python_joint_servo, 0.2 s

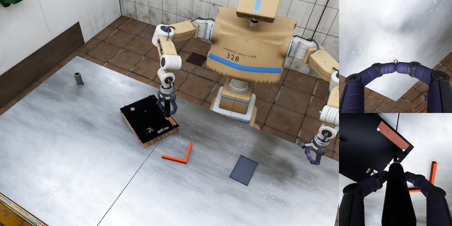R joints 112 29 -109 71 -85 19 43, 483 -304 168, 3 2 -100, 5 100 2, 22, tips 0 -18 145, 0 20 145. L joints 102 36 -109 56 -83 14 138, 481 415 98, 0 0 -100, -88 -47 0, 0, tips 0 7 130, 0 -6 130. Torso joints 437. Base. Camera 1400 45 1270, -62 -23 -75, -34 94 0
right.servo_j([1.957, 0.499, -1.911, 1.232, -1.478, 0.338, 0.756])
right.gripper.move(0.022)
right.move_thumb(0.000, -0.018, 0.145)
right.move_index(0.000, 0.020, 0.145)
left.servo_j([1.774, 0.635, -1.899, 0.979, -1.453, 0.236, 2.401])
left.gripper.move(0.000)
left.move_thumb(0.000, 0.007, 0.130)
left.move_index(0.000, -0.006, 0.130)
torso.move(0.437)
base.move(0.000, 0.000, 0.000)

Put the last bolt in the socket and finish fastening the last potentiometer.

right.servo_j([1.940, 0.501, -1.915, 1.231, -1.467, 0.334, 0.756])
right.gripper.move(0.007)
right.move_thumb(0.000, 0.010, 0.131)
right.move_index(0.000, -0.020, 0.123)
left.servo_j([1.775, 0.633, -1.900, 0.976, -1.454, 0.237, 2.400])
left.gripper.move(0.001)
left.move_thumb(0.000, 0.004, 0.128)
left.move_index(0.000, 0.003, 0.123)
